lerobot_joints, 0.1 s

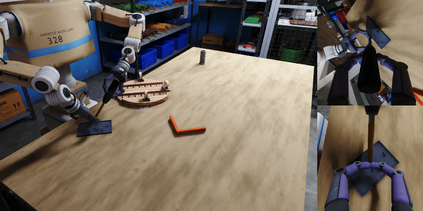R joints 76 39 -88 73 -59 20 124, 454 -202 37, 0 57 -82, 100 0 0, 0, tips 0 -6 130, 0 5 131. L joints 83 17 -107 86 -11 5 53, 453 -84 124, 15 -85 -51, 33 53 -78, 26, tips 0 21 145, 0 -22 145. Torso joints 455. Base. Camera 1130 -748 606, -45 73 -51, 85 52 0
{"right_j1.pos": 76.1, "right_j2.pos": 39.4, "right_j3.pos": -88.3, "right_j4.pos": 73.0, "right_j5.pos": -59.3, "right_j6.pos": 20.2, "right_j7.pos": 124.2, "right_grip.pos": 0, "right_thumb_x.pos": 0.0, "right_thumb_y.pos": -6.3, "right_thumb_z.pos": 129.8, "right_index_x.pos": 0.0, "right_index_y.pos": 5.0, "right_index_z.pos": 130.6, "left_j1.pos": 82.9, "left_j2.pos": 16.9, "left_j3.pos": -107.2, "left_j4.pos": 85.5, "left_j5.pos": -11.1, "left_j6.pos": 5.5, "left_j7.pos": 53.2, "left_grip.pos": 20, "left_thumb_x.pos": 0.0, "left_thumb_y.pos": 20.6, "left_thumb_z.pos": 144.7, "left_index_x.pos": 0.0, "left_index_y.pos": -21.5, "left_index_z.pos": 145.4, "t1.pos": 455.0, "forward.pos": 0.0, "left.pos": 0.0, "turn_left.pos": 0.0}

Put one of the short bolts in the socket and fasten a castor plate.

{"right_j1.pos": 76.2, "right_j2.pos": 39.3, "right_j3.pos": -88.3, "right_j4.pos": 73.0, "right_j5.pos": -59.2, "right_j6.pos": 20.2, "right_j7.pos": 124.2, "right_grip.pos": 0, "right_thumb_x.pos": 0.0, "right_thumb_y.pos": -9.3, "right_thumb_z.pos": 129.8, "right_index_x.pos": 0.0, "right_index_y.pos": 8.0, "right_index_z.pos": 130.6, "left_j1.pos": 82.9, "left_j2.pos": 16.9, "left_j3.pos": -107.2, "left_j4.pos": 85.5, "left_j5.pos": -11.1, "left_j6.pos": 5.5, "left_j7.pos": 53.2, "left_grip.pos": 9, "left_thumb_x.pos": 0.0, "left_thumb_y.pos": -11.4, "left_thumb_z.pos": 127.7, "left_index_x.pos": 0.0, "left_index_y.pos": 23.4, "left_index_z.pos": 117.4, "t1.pos": 455.1, "forward.pos": 0.0, "left.pos": 0.0, "turn_left.pos": 0.0}
